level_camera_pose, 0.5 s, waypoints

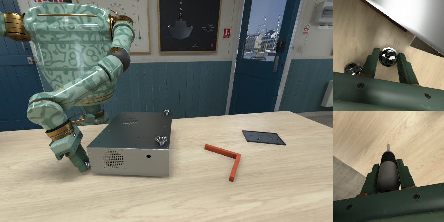R -648 34 460, 0 100 -1, 91 0 -41, 31. L -277 342 422, 28 96 7, 27 -1 -96, 35. Base. Camera 364, 0 35 94, 100 1 0
R338508365500600499591500459031 L431585355528596507527499404035 B500500500

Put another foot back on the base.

R338508365500600499591500459000 L431585355528596507527499404030
